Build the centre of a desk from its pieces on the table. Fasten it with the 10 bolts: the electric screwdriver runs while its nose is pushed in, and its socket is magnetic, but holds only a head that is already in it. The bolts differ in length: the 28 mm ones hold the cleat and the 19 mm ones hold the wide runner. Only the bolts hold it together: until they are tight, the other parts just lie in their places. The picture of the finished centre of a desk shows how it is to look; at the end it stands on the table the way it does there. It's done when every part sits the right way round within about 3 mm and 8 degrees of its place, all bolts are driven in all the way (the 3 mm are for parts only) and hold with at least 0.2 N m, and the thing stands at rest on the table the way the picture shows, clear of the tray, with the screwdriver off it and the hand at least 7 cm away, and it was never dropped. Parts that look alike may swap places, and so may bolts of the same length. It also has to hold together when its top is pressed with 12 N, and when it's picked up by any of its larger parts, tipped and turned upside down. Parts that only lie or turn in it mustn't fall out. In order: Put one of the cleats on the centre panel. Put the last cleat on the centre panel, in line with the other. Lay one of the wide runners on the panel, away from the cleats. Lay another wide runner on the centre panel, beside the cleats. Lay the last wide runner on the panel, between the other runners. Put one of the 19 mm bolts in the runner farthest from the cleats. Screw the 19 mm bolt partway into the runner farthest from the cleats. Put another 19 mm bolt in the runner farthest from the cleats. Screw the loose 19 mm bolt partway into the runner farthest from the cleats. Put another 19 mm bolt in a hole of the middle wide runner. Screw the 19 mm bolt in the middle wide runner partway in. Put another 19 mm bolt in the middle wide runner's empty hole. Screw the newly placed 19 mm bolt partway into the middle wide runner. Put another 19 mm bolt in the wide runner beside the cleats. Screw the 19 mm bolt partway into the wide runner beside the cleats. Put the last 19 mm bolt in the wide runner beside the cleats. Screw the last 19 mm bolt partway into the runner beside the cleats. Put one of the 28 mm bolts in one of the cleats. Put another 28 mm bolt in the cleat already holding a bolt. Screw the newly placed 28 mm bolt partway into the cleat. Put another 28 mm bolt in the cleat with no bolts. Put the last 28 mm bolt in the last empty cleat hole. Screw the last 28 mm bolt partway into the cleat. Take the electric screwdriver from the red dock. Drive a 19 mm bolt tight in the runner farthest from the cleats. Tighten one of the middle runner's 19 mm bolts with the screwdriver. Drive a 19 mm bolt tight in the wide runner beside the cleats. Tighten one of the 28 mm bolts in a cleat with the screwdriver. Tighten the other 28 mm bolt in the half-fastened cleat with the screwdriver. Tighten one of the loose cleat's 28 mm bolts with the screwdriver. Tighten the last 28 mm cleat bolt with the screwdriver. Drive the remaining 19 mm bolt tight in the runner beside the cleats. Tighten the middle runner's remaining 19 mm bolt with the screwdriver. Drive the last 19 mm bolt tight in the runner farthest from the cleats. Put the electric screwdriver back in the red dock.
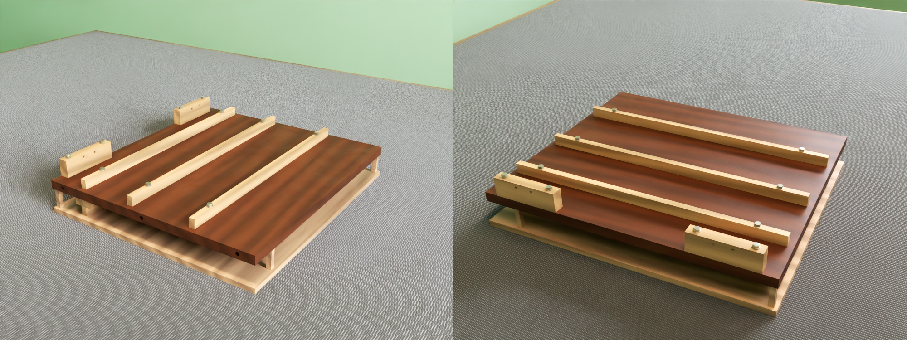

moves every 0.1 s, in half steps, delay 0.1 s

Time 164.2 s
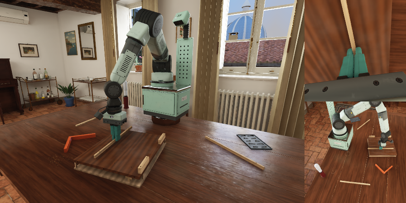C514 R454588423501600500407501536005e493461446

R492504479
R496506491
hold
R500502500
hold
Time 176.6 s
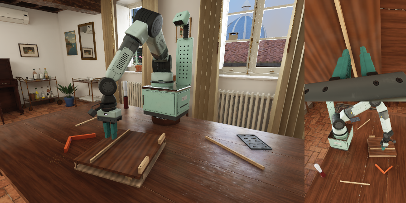C514 R448583423500600499407501536023e492460447

R426472564500504500505
R421476568
R422480570500504500500
R427486573
R427488577502504499500
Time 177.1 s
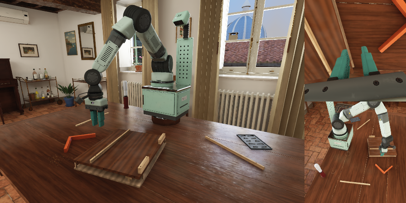C514 R429576440500600499408501539028e479454455

R429494578
R431500578500502500500e440500540
R428502581500504500500
R434506579500504500500
R434512585
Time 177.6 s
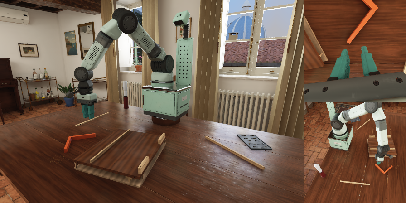C514 R410574462501600499409501542028e463454466

R438516584501502502500
R441520587500504500500
R443522586500504500500
R447526586
R450528583501502502500
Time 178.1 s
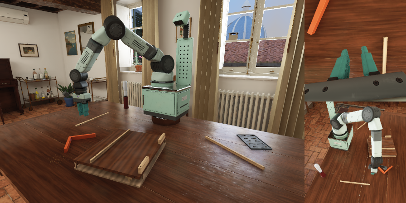C514 R393579486501600500410501544028e447460478

R452530582501504502500
R457536574500504500500
R470542552
R482544537
R490538519
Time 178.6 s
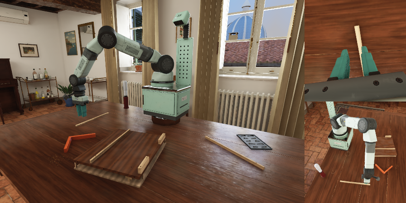C514 R382588506501600500411501546028e435470490

R497530508
R500520500
R502510499
hold
hold
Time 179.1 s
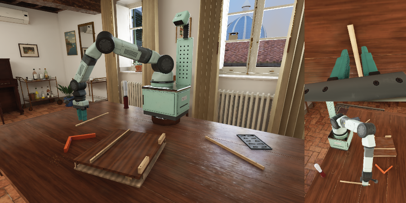C514 R381595508501600500411501546028e432476492

hold
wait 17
R498506501
R498512501
R500518500
R500520500
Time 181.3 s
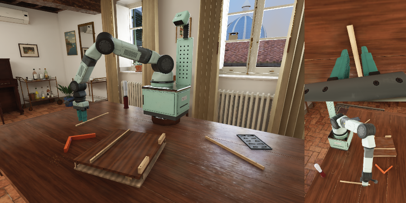C514 R381597508501600500411501546028e432477492

R500516500
R500510500
R500506500
R500506500
hold
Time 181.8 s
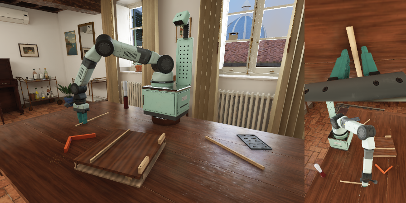C514 R381601508501600500411501546028e430479492

hold
R500500500
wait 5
R500500500500500500472
hold
hold
hold
hold
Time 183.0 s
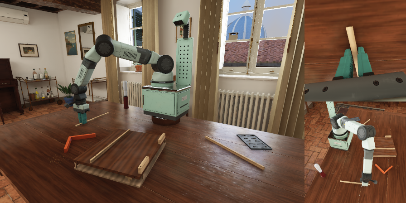C514 R381601508501600500411501546011e430480492

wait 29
R500496500
R500492500
R504482499501498502500
R508470493501494502500
R517462483502486506500
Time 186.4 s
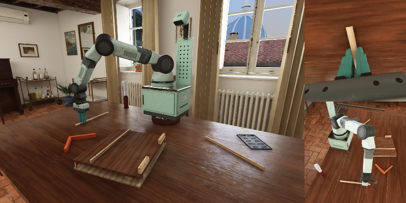C514 R381599508500600500411500546011e431478492

R527462470505476509500
R540466459509466512500
R548472452511458513500
R555478447512452515500
R560480445515448516500
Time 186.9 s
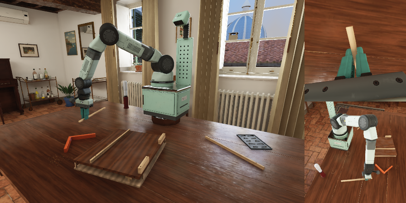C514 R389590499490599504403490522011e440464485

R565478445516448515500
R569478444519448516500
R571478445523446515500
R574478448525446514500
R577478449527446515500
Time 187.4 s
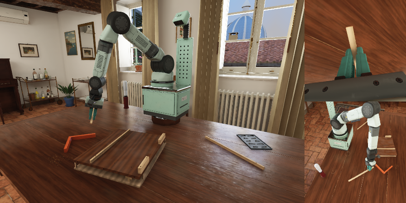C514 R407584484472595511408476470011e457454472

R578480451531448514500
R574482453533450513500
R574486453535450512500
R578488451537450512500
R578490453538452511500
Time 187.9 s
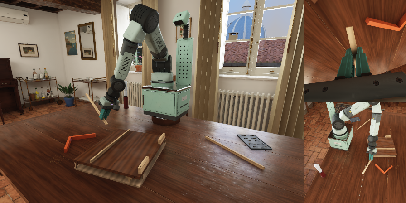C514 R428579470453586519438483424011e493457448

R579492461540454510500
R586492467542454510500
R587494476544456509500
R585498481546460508500
R586502484548460508500e651580558
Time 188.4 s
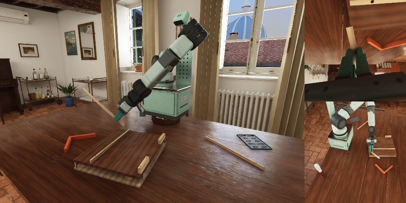C514 R450576460436573525476513404011e545476443

R584504485548462508500
R580504487550466507500
R582504486553466505500
R579504489553470504500
R580506491555470505500
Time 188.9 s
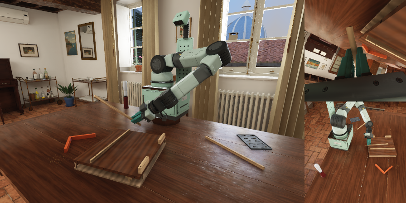C514 R472577455422555531507556417011e579495460

R576508492553474505500
R572510492551478504500
R566510494550480502500
R561508496550482502500
R553512499544486503500
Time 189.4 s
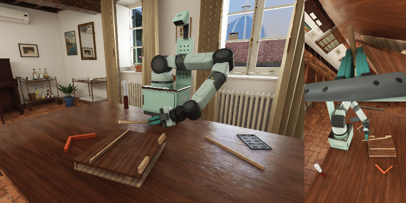C514 R493579453413536533521588458011e589502473

R549518499539490502500
R534526500529492502500
R523532498518494502500
R511532500509498501500
R503526501
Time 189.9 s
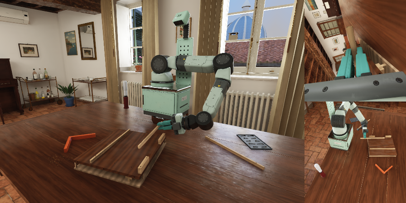C514 R504585452409524534522597490011e590508474

R500518500
R500510500
R500506500
R500504500
R500504500
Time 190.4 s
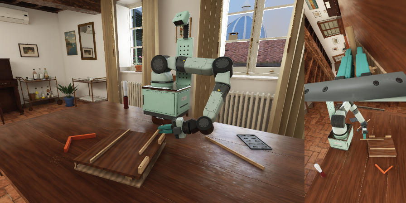C514 R505589452409523535522597491011e589512473

hold
hold
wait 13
R500500500500500500514
R500500500500500500503
R500500500500500500507
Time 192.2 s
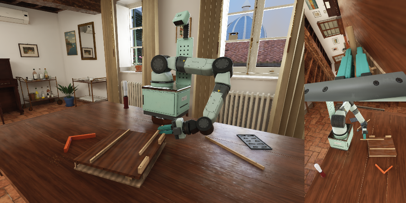C514 R505589452409524535522597491016e589512473

hold
hold
hold
R500500500500500500504
hold
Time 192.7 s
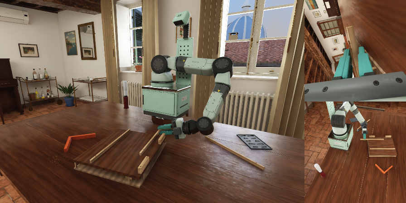C514 R505589452409524535522597491022e589512473

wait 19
R506498498
R513496495
R520494490499498498500
R523492487497500493500
R517490483494500485500
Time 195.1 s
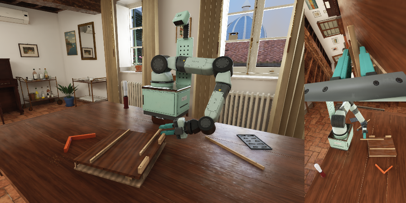C514 R507589451409524534522597491022e590511474

R507486480491500476500
R495484476486500463500
R484484474482500453500
R479484472482500447500
R480484469481500445505
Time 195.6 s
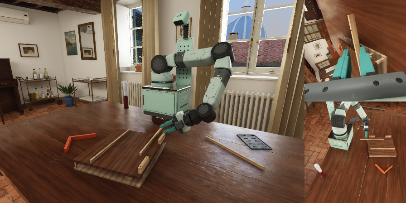C514 R508585446420551530548586481022e585491469

R479486467479500444500
R480490469481500443500
R480492471481502445497
R480492471481502445500
R482494470480500448500
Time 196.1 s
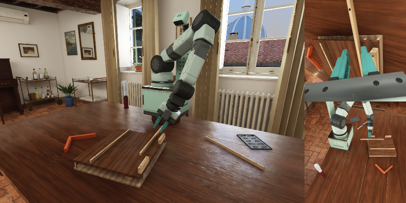C514 R502582437457589517583546468027e554458457

R486498473482500451500e324448488
R486506480487500460500
R490514485491500469500
R495518491493500481500
R498518494496502491500
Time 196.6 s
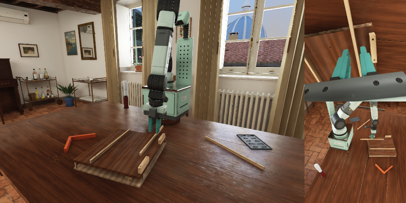C514 R498583431495600502593505464024e511446454

R499514498
R500510500
hold
hold
hold
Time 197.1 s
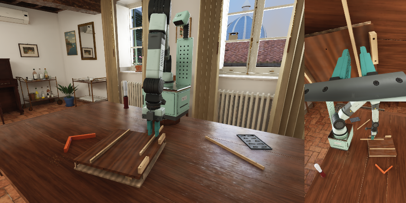C514 R498586430499600501593501463024e506449452

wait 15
R500502500
R500508500
R500516500
R500518500
R500516500
R500510500
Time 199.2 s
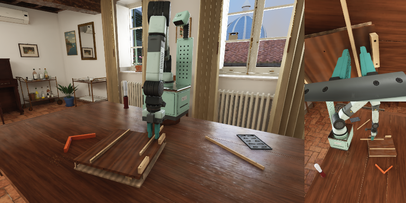C514 R498589430499600501593501463024e505451450

hold
R498502501
R498502501500500500476
hold
hold
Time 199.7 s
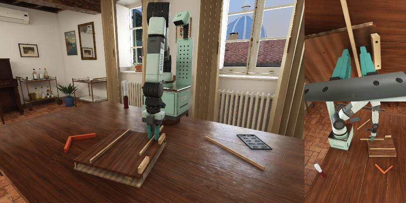C514 R497590430500600501593501463024e504452449

hold
hold
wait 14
R499498498
R498496494
R494492479
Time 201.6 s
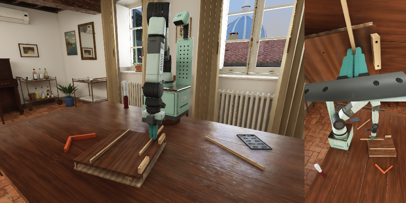C514 R497590430499600501593501463005e504452449

R488492464
R481494445
R476496432
R474498426500498500500
R477502434
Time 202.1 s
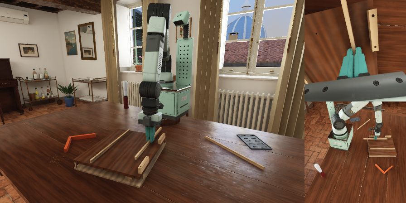C514 R493588419500600501593501463005e505454448

R480504448
R487504464
R492504479
R496504489
R498504494
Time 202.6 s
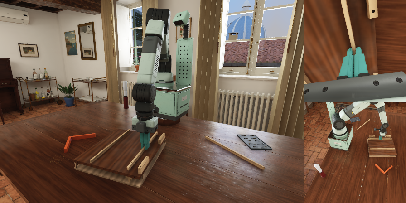C514 R489589406500600501593501464005e503460444

hold
R500502500
hold
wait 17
R499502498
R499504498
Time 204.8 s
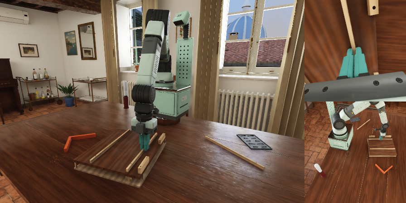C514 R488590406500600501593501464005e503461444

hold
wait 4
R500500500500500500518
hold
hold
hold
